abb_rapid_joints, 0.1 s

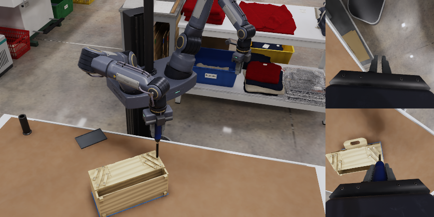R joints 40 46 63 82 -59 86 41, 522 -285 303, -1 0 -100, 24 97 0, 30. L joints -8 3 -23 116 -21 58 11, 345 330 312, 0 -1 -100, -26 97 -1, 11. Torso joints 593. Base. Camera 1339 -799 1186, -66 43 -62, 54 84 2
T_ROB_R: MoveAbsJ [40.1,45.9,62.8,82.3,-59.2,85.9,41.3], vmax, fine, tool0;
T_ROB_R: g_MoveTo 29.7;
T_ROB_L: MoveAbsJ [-7.9,3.1,-22.8,116.1,-21.2,57.7,11.2], vmax, fine, tool0;
T_ROB_L: g_MoveTo 11.1;
Set_torso [593.2];
Set_base [0.0,0.0,0.0];

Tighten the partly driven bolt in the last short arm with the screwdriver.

T_ROB_R: MoveAbsJ [40.7,46.8,63.6,82.7,-60.3,85.9,41.8], vmax, fine, tool0;
T_ROB_R: g_MoveTo 0.4;
T_ROB_L: MoveAbsJ [-7.9,3.2,-22.8,116.2,-21.2,57.5,11.2], vmax, fine, tool0;
